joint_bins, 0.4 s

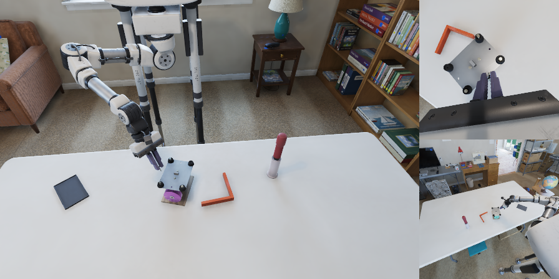R joints 71 103 -101 120 -86 46 6, 728 -20 145, 34 32 -88, 67 -74 -1, 8. Torso joints 640. Base. Camera 1349 125 851, -72 6 -69, 9 100 -1

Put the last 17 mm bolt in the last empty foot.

73 147 136 112 155 189 152 0 127 128 128 128
